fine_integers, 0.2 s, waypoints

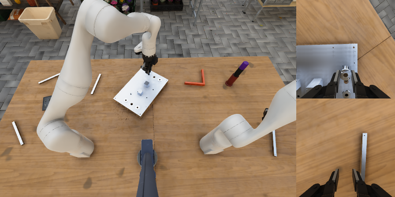R 178 -675 59, 0 0 -100, -36 -93 0, 32. L 519 -20 95, -1 1 -100, 79 -61 -1, 27. Camera -94 -2 808, 49 -1 -87, -2 -100 0
17768,-67500,5911,30846,-5764,-8,3187,51935,-2023,9517,-28112,-13822,54,2673

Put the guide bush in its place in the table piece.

17768,-67504,5918,30845,-5764,-7,3187,51930,-2022,8917,-28144,-13842,20,0
